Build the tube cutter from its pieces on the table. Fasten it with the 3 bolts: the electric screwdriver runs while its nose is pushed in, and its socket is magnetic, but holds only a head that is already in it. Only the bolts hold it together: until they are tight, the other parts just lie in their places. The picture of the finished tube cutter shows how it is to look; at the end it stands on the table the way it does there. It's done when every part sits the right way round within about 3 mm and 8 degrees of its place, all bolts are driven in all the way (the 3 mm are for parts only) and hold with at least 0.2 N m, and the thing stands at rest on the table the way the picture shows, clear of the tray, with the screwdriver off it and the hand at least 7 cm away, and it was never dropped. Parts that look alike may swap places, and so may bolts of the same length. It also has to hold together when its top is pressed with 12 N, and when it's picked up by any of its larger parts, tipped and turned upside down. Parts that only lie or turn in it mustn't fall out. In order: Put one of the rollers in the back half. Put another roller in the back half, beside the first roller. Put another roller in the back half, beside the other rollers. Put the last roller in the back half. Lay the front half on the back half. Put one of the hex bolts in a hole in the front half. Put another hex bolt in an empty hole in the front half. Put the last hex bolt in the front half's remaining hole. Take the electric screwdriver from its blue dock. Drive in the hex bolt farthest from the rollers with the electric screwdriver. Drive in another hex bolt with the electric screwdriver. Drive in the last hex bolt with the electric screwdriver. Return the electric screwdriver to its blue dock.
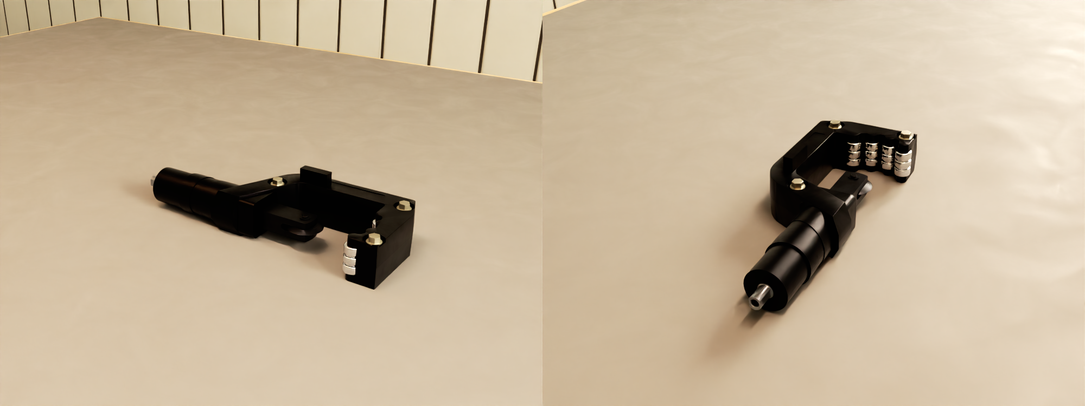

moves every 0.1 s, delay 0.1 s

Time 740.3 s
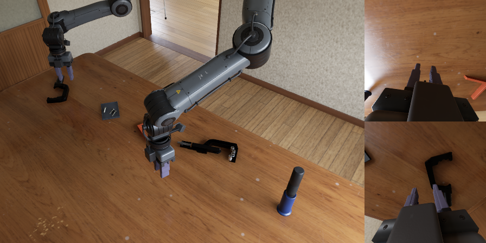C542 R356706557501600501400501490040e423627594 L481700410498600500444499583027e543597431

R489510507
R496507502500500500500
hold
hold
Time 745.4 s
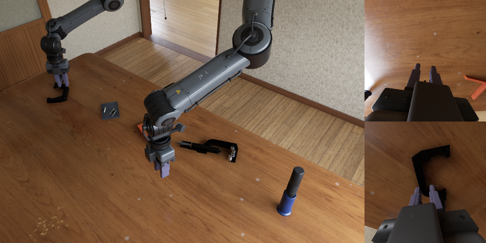C542 R352720560501600500401501486024e417624594 L481700410499600500444499583027e543597431

R500508501
hold
hold
R500500500500500500476
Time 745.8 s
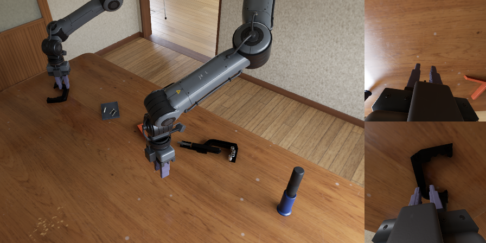C542 R352722561500600500401500486024e417624594 L481700410499600500444499583027e543597431

R500500500
hold
hold
hold
hold
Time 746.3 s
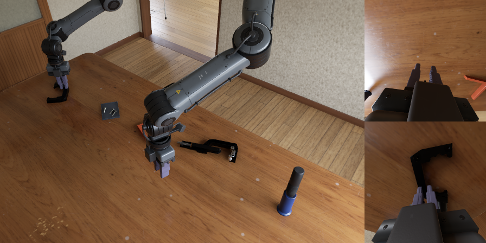C542 R352722561501600500401501486008e417624594 L481700410499600500444499583027e543597431

hold
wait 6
R500495500
R500485500
R500475500
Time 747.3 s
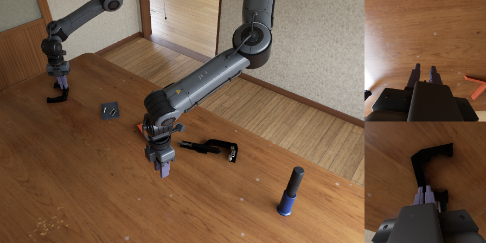C542 R352720561501600500401501486007e417624595 L481700410499600500444499583027e543597431

R501468499
R501470499e508504498
R500478500
R500488500
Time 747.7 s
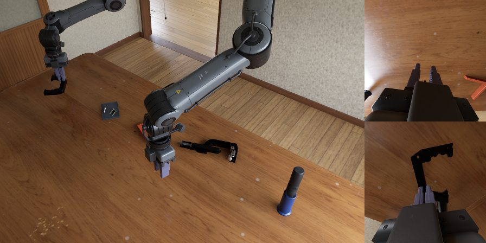C542 R352708560500600500401500486007e421626595 L481700410499600500444499583027e543597431

hold
R500499500
hold
hold
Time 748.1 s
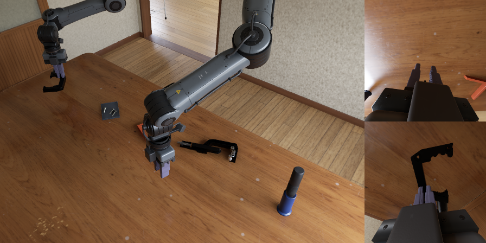C542 R352706561501600500401501486007e420626594 L481700410499600500444499583027e543597431

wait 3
B499505500
B496514500
B493526500
B491538500
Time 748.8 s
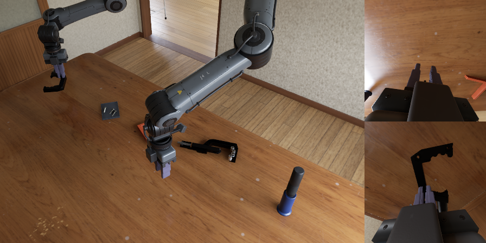C542 R355706559501600500401501486007e426626592 L484700408499600500444499583027e549597428

B489547500
B487554501
B485559501
B484562500
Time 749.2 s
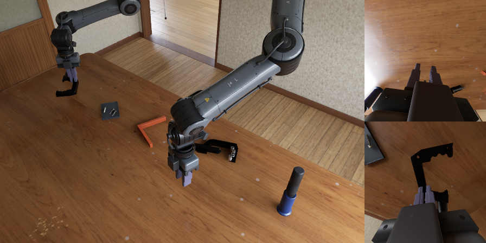C542 R376706549501600501401501486007e447626582 L505700399499600500443499582027e570597418

B484561500
B485559501
B487554501
B489548500
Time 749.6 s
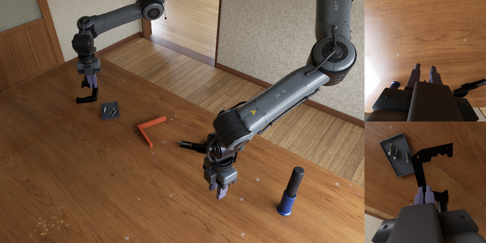C542 R401706537501600500401501486007e472626570 L531700387499600500443499582027e595597407

B490539500
B492529500
B496518500
hold
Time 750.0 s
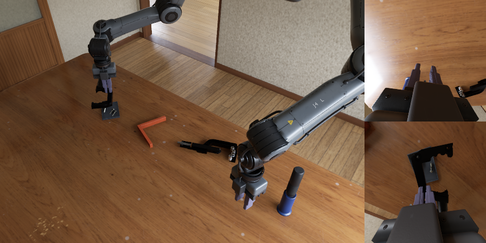C542 R417706531501600501401501486007e485626564 L546700380499600500443499582027e608597401

hold
hold
hold
hold
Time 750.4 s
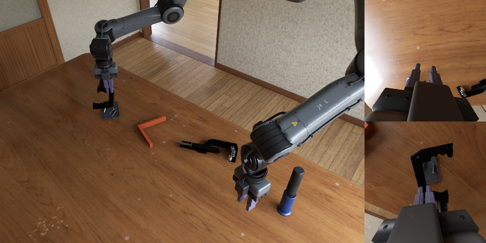C542 R416706530501600501401501486007e484626564 L546700380499600500443499582027e608597401

hold
hold
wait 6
R502499499500499500500
R510499495500497500500
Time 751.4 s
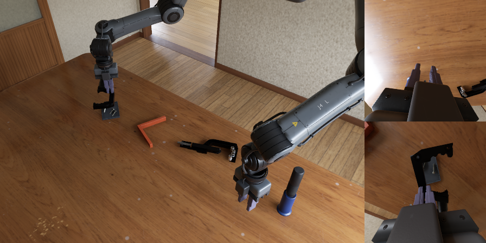C542 R417706530501600501401501486007e485626564 L546700380499600500443499582027e608597401

R520499489500494500500
R531500483500491500500
R537500479500489500500
R541501477500489500500
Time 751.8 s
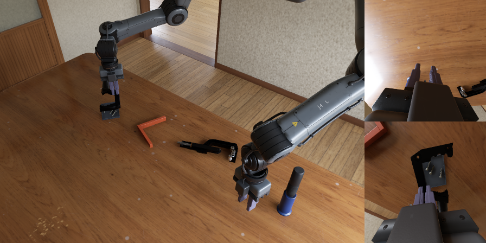C542 R427706525500600501403501475007e493629564 L546700380499600500443499582027e608597401

R542501476500488500500
R543500477500488500500e526508497
R543500477499488500500
R543500476499488499500
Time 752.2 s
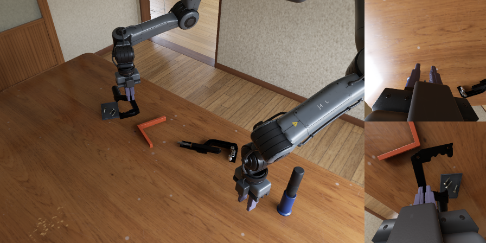C542 R446706514500600501409500458007e504633564 L546700380499600500443499582027e608597401

R542500476500488499500e527507493
R543500474500487500500e535507491
R545500475500487500500
R542499475500488500500
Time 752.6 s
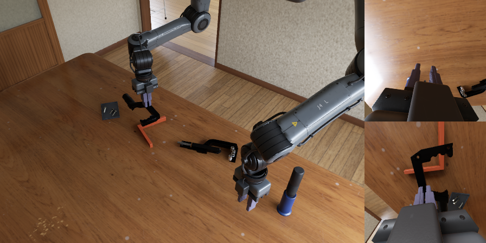C542 R465706504500600501419501441007e517635562 L546700380499600500443499582027e608597401

R539499476500488500500
R541500475500488500500
R542500476499488500500
R542500477499488500500
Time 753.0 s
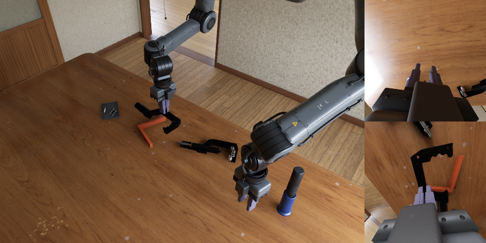C542 R483706493500600501431501427007e518635563 L546700380499600500443499582027e608597401

R542499477500488500500
R543498476500488500500
R543498476499487499500
R542499476500487499500
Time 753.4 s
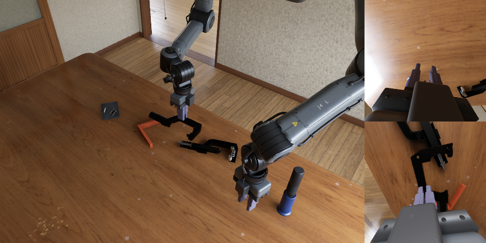C542 R502706483499600501446500416007e517636561 L546700380499600500443499582027e608597401

R542500475500487500500
R543500474499484500500
R540502477499484499500
R534507481500491499500
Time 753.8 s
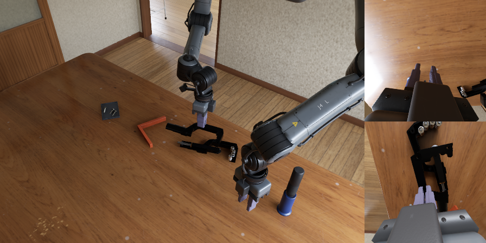C542 R521706472499600501467500406007e514636551 L546700380499600500443499582027e608597401

R526511486500497500500
R514513493
R504512498
hold
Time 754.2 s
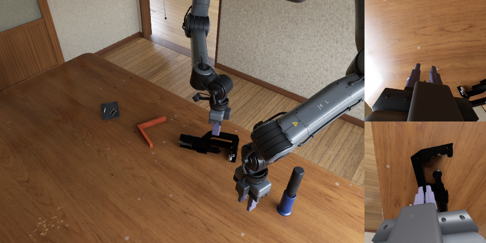C542 R530711467499600501472501404007e510636546 L546700380499600500443499582027e608597401

R499501500
hold
hold
hold
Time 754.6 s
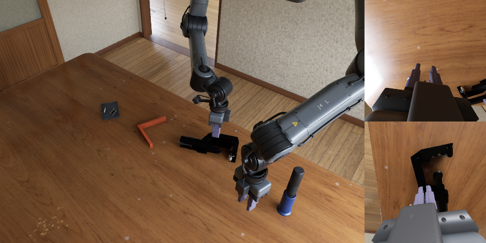C542 R530712467500600501472501404007e510635546 L546700380499600500443499582027e608597401

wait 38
R500502500
R500506501499499500500
R500506501
R500505501500499499500
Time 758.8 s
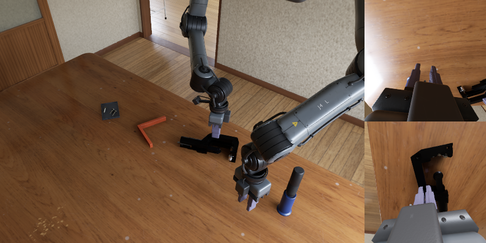C542 R530714467499600500473500404007e508635546 L546700380499600500443499582027e608597401

hold
hold
hold
R500500500
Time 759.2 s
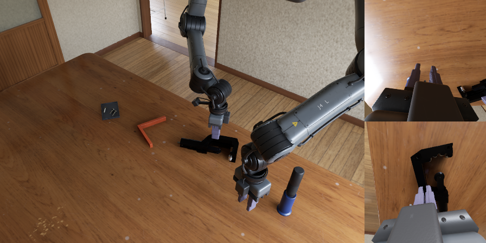C542 R530715467500600500473500404007e508635546 L546700380499600500443499582027e608597401

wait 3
R500500500
R500501501
hold
R500501500
hold
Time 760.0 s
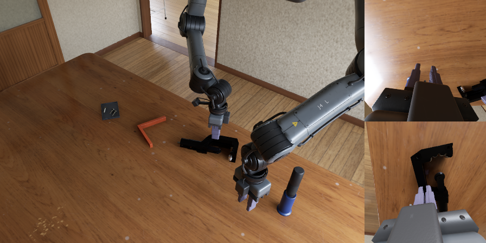C542 R530715467501600500473500404007e507635546 L546700380499600500443499582027e608597401

hold
R499500500
R499501500
R499501499
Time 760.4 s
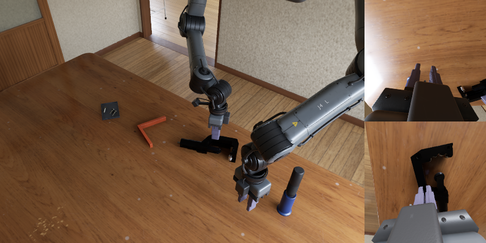C542 R530716467500600500473500404007e507635545 L546700380499600500443499582027e608597401

R500500499
R500500499
hold
R499500500
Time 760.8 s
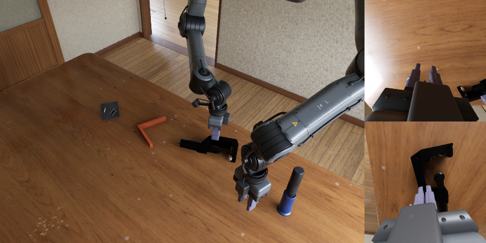C542 R530716467500600501473501404007e507635545 L546700380499600500443499582027e608597401

R499500500
R499501501
hold
R499501501
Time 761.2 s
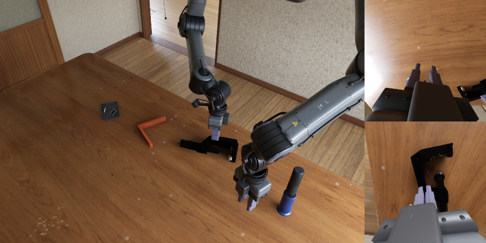C542 R530717467501600500473500404007e507635545 L546700380499600500443499582027e608597401

R500501501
hold
R501501500
hold
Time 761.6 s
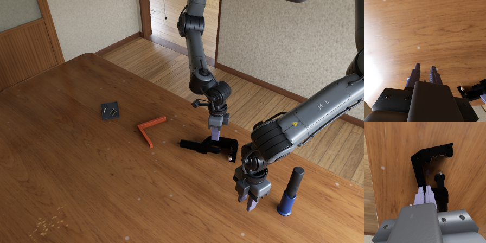C542 R530717467500600500473500404007e506635545 L546700380499600500443499582027e608597401

R501501500
R501501500
hold
R501501500
hold
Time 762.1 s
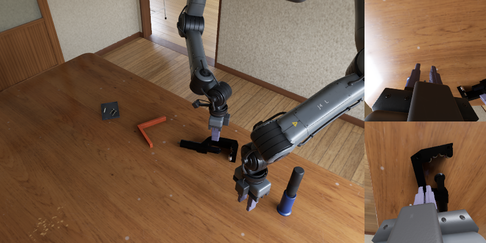C542 R530717467500600500473500404007e506635544 L546700380499600500443499582027e608597401

R500501500
hold
R500502500
hold
R500501500
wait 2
